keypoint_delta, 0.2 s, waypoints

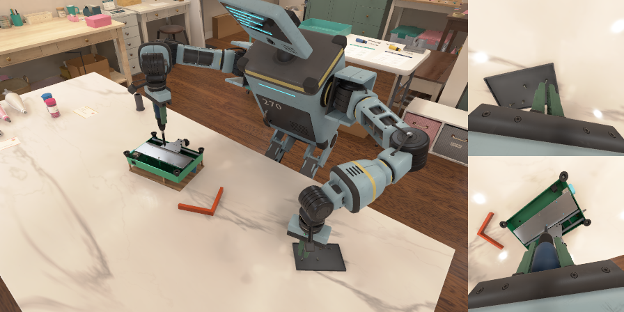R -270 589 1009, -1 100 -2, -64 0 77, 34. L 215 792 569, -1 100 0, -89 -1 45, 6. Base. Camera 827, 0 60 80, 100 -1 0

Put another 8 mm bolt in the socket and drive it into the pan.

R500502500479501528522501476 L501506501498500502506500498 B500500500
